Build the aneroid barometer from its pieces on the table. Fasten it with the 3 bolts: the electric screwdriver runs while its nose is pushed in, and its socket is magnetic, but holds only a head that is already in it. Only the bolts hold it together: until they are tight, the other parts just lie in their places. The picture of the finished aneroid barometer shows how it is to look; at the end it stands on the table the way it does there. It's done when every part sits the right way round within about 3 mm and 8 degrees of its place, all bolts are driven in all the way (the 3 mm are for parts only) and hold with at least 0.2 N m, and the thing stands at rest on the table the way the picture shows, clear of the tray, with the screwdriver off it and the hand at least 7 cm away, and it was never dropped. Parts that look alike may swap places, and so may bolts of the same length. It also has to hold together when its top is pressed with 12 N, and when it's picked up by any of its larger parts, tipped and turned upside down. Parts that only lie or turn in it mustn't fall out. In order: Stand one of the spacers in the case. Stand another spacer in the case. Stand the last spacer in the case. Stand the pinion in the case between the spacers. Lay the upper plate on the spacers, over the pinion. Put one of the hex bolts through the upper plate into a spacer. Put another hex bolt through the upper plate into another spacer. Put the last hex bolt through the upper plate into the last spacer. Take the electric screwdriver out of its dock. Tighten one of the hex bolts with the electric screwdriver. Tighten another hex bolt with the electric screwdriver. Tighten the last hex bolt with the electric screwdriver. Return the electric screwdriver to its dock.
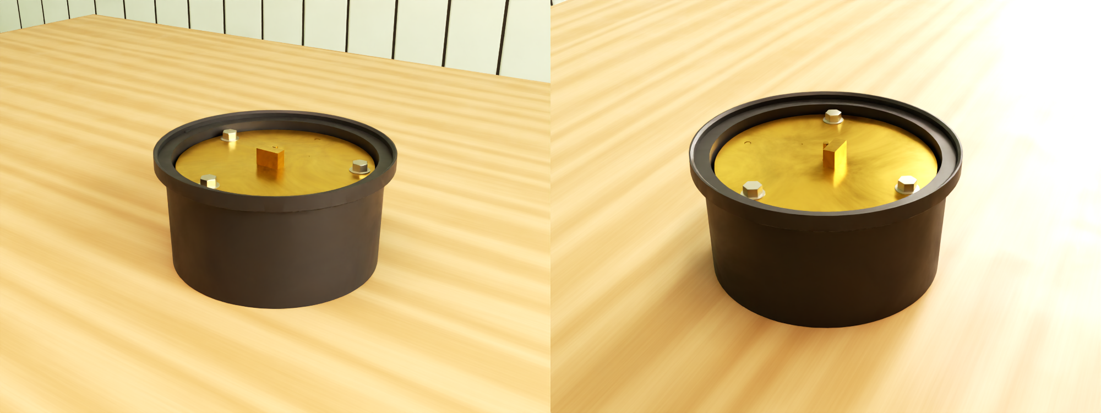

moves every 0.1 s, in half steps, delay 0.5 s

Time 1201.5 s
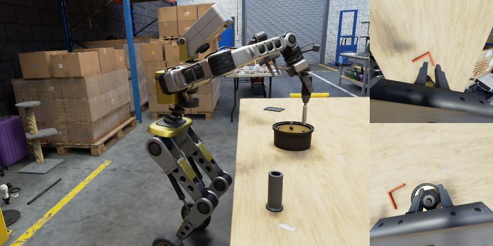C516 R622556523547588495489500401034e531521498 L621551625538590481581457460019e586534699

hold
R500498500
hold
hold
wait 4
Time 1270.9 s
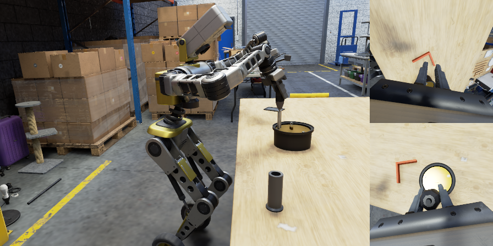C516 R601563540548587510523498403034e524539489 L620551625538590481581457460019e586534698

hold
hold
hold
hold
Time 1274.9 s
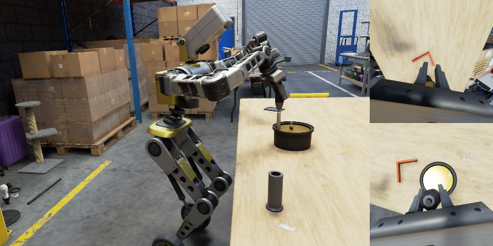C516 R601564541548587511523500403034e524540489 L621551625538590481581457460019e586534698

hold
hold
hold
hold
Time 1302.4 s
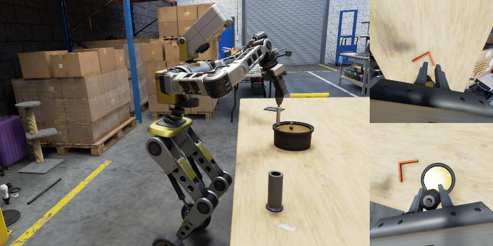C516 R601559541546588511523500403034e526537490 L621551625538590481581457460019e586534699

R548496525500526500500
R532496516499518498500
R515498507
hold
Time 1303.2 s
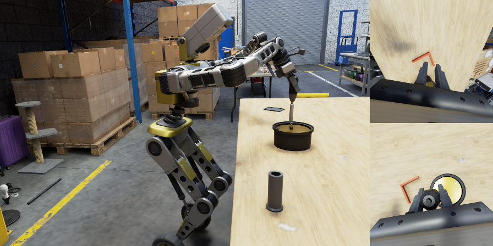C516 R620559551547588494487500401034e543532508 L621551625538590481581457460019e586534699

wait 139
R500500500
R500506500501500497500
R500510500
hold
hold
hold
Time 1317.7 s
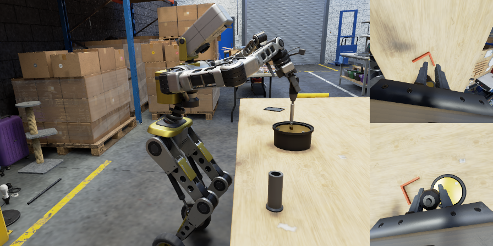C516 R620559551547588494487500401034e543532509 L621551625538590481581457460019e586534699

R498498501
hold
hold
R500498500
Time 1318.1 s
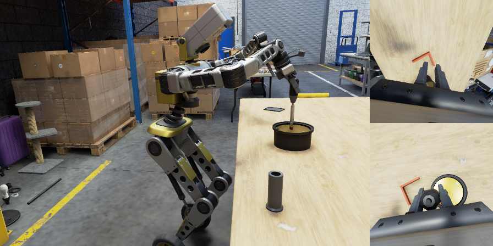C516 R620560551548588495487501401034e543533508 L621551625538590481581457460019e586534699

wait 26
R500502500
R500508500
R498512501
R498514501
R500514500
R500512500
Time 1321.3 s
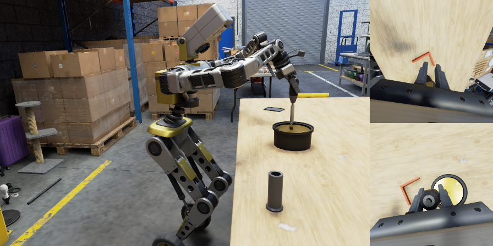C516 R620560551548588495487501401034e543533508 L621551625538590481581457460019e586534699

R500512500500500500500
R498506501
R500510500
R500512500
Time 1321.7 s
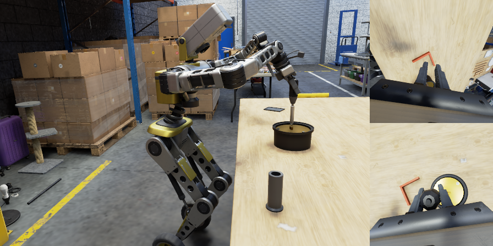C516 R620561551548587494487500401034e542533508 L621551625538590481581457460019e586534699

hold
R500512500
hold
R500512500
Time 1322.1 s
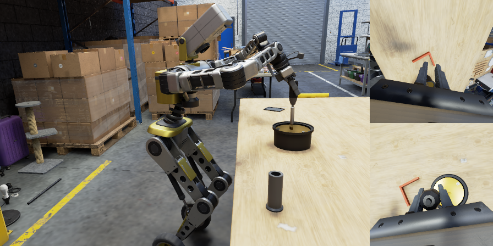C516 R620563551549587494488500401034e542534508 L621551625538590481581457460019e586534699

R500512500
R500514500
hold
hold
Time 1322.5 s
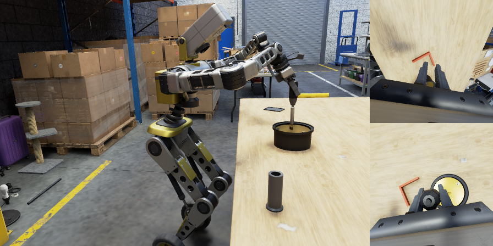C516 R620563552549587494488500401034e542534507 L621551625538590481581457460019e586534699

hold
R500514500
hold
hold
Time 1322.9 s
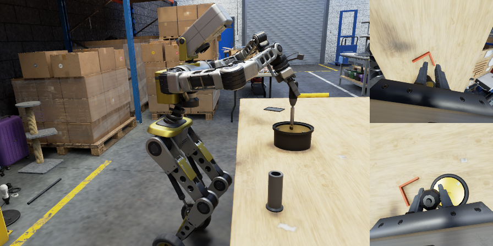C516 R620564552549587494488500401034e542535507 L621551625538590481581457460019e586534699

hold
R501514497
hold
hold
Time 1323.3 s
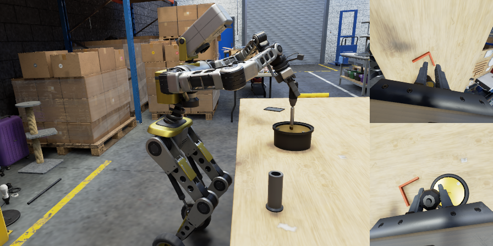C516 R620564552549587494488500401034e542535507 L621551625538590481581457460019e586534699

R500514500
hold
hold
R500514500
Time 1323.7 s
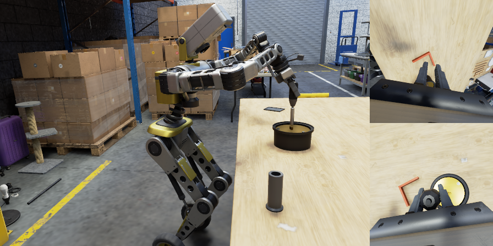C516 R620564551549587494488500401034e542535507 L621551625538590481581457460019e586534699

hold
R500514500
hold
R500514500
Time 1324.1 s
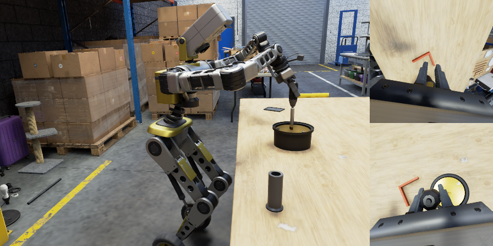C516 R620564551549587494488500401034e542535507 L621551625538590481581457460019e586534699

R500516500
hold
hold
hold
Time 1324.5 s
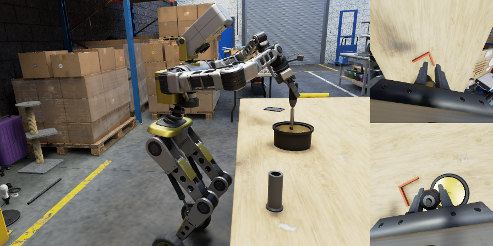C516 R620565552549587494488500401034e542535507 L621551625538590481581457460019e586534699

hold
hold
hold
hold
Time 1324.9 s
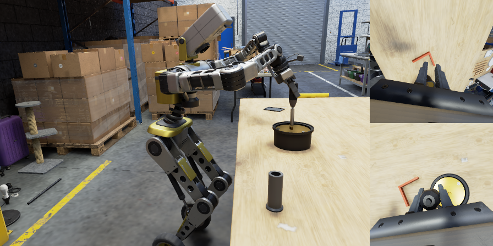C516 R620565552549587494488500401034e542535507 L621551625538590481581457460019e586534699

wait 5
Re490452495
hold
hold
R500510500
R500502500
R500492500
R500486500
R500482500
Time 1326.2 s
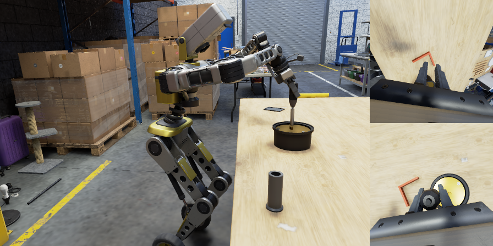C516 R620565551549587494487500401034e541529507 L620551625538590481581457460019e586533699

R498474501
R498474501
R500480500
R500486500
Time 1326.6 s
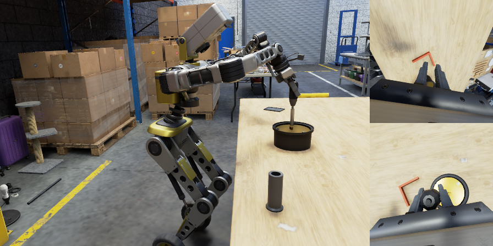C516 R620564551549587494487500401034e541528507 L621551625538590481581457460019e586533699

hold
R499496498
hold
hold
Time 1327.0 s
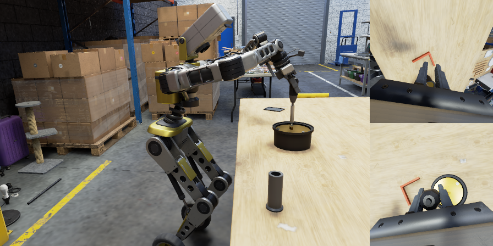C516 R620560551548587494487500401034e541526507 L621551625538590481581457460019e586533699

hold
hold
hold
hold
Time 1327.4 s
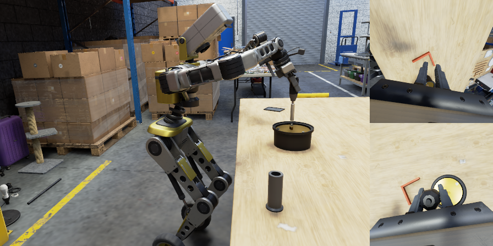C516 R620558551548587494488500401034e541525508 L621551625538590481581457460019e586533699

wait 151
R498488501
R497472499500502500500
R490462478500506500500
R478462453500512500500
R466472425500518500500
R456486410500522500500
R453494402500522500500
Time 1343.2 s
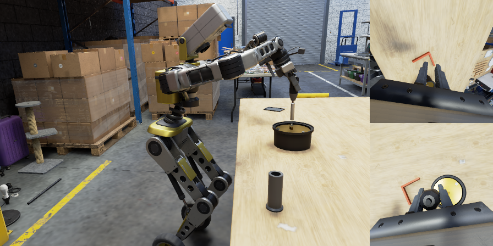C516 R620557551548587494487500401034e541525508 L621551625538590481581457460019e586533699

R452496400500524500500
R452496400501524502500
R452496400499524503500
R452496398498524501500
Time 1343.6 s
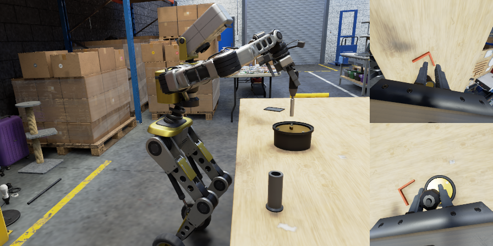C516 R615551540547587489477500403034e536522503 L621551625538590481581457460019e586533699

R452496398500524500500
R450496399500524500500
R451496401500524500500
R453496402500524500500
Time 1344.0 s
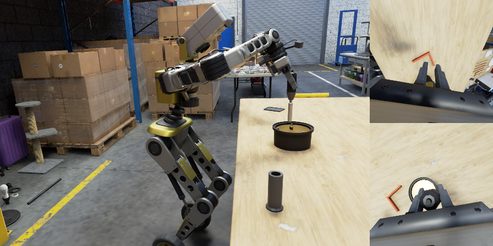C516 R605550518545588482461501408034e524523491 L621551625538590481581457460019e586533699

R454496400500524500500
R453496402500524500500
R453496402500524500500
R453494402500524500500
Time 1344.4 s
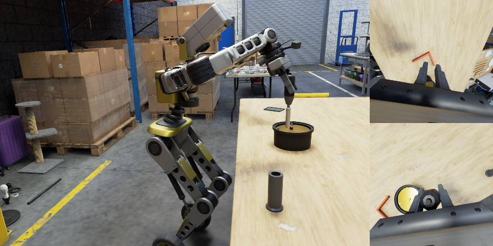C516 R595550497541587474445501416034e512525483 L621551625538590481581457460019e586533699

R452494400498524501500
R452494400498524501500
R451496401500524500500
R451496403500524500500
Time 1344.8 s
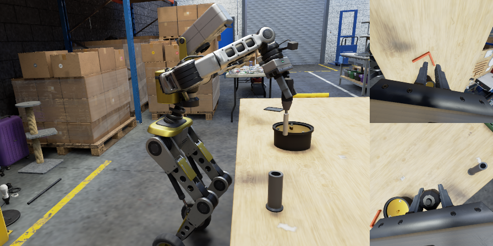C516 R585549475536588468431501427034e501527479 L621551625538590481581457460019e586533699

R452494400500524500500
R454494400500524500500
R455496402500524500500
R458498411498524501500
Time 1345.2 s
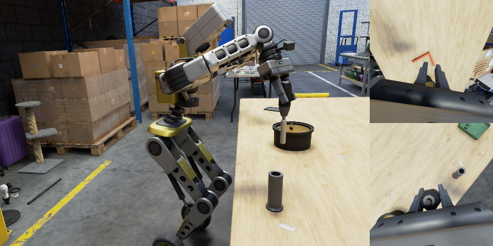C516 R575549454529588461420500440034e493528477 L621551625538590481581457460019e586533699

R463498422498520501500
R474506446498514501500
R488518473
R497518492
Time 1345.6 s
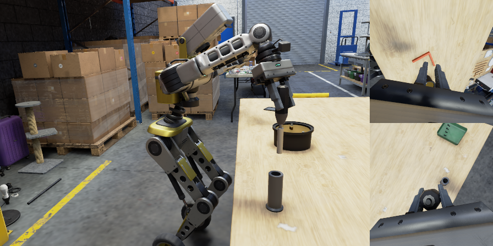C516 R565548432522588458410501456034e490529476 L621551625538590481581457460019e586533699

hold
hold
hold
hold
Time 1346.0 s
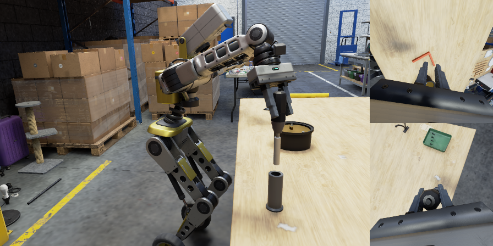C516 R558549418516588455405500468034e492528477 L621551625538590481581457460019e586533699

hold
hold
hold
hold
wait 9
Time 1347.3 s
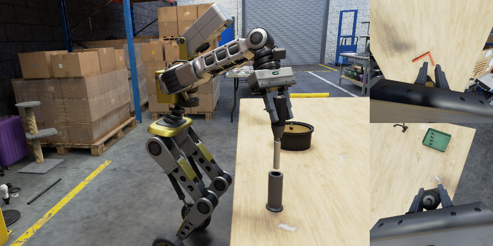C516 R558551417516588454405500467034e491529477 L621551625538590481581457460019e586533699

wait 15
R501502502
R499514503
R499530503
R499548503
R501560502
R499564503
R498564501
R498564501
R500558500
